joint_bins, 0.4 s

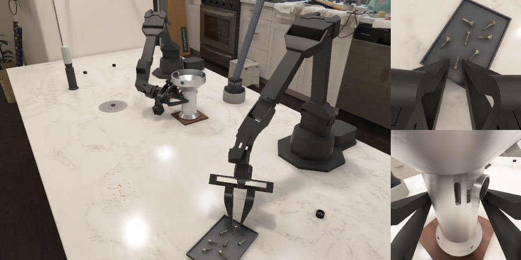R joints 47 44 86 89 80 -128, 262 35 84, -63 76 -13, 77 64 -1, 60. L joints -5 13 127 -74 25 104, 472 592 23, 46 45 -76, 70 -71 0, 16. Camera 831 974 565, -47 -73 -49, -84 54 0

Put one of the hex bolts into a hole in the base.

128 128 128 128 128 128 217 128 130 127 126 128 131 62
